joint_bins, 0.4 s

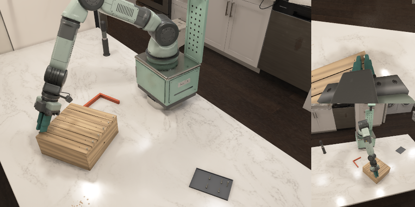R joints 15 53 17 97 -63 1 35, 623 -26 129, 52 15 -84, 32 -95 3, 12. Camera 762 914 913, -48 -62 -62, -79 61 0

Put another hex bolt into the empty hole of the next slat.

105 120 131 133 141 134 136 32
